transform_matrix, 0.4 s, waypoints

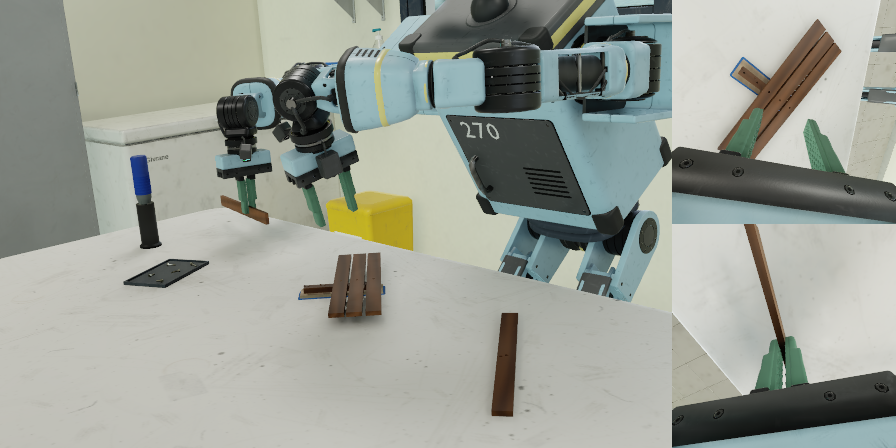R 425 -448 69, 1 3 -100, 97 -23 0, 6. L 544 13 147, -28 -6 -96, -93 25 26, 50. Base. Camera 1343 1047 453, -59 -77 -24, -78 63 -8
right matrix: 0.233 0.972 0.012 0.425 0.972 -0.233 0.027 -0.448 0.029 0.005 -1.000 0.069; gripper: 0.006
left matrix: -0.222 -0.934 -0.280 0.544 -0.967 0.248 -0.062 0.013 0.127 0.257 -0.958 0.147; gripper: 0.050
base: 0.000 0.000 0.000

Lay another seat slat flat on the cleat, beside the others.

right matrix: 0.025 0.997 0.066 0.435 0.988 -0.035 0.153 -0.365 0.155 0.062 -0.986 0.108; gripper: 0.000
left matrix: 0.368 -0.831 -0.417 0.553 -0.922 -0.267 -0.282 0.025 0.123 0.488 -0.864 0.220
